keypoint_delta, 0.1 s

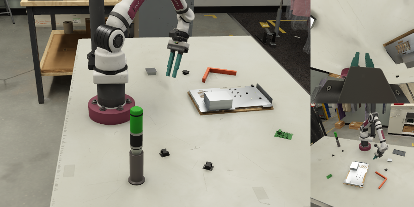R 79 673 1544, -22 89 -40, 82 -5 -56, 18. Camera 1496, 1 47 89, 100 -2 0

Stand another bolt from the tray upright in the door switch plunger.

R450496521513508509517509514
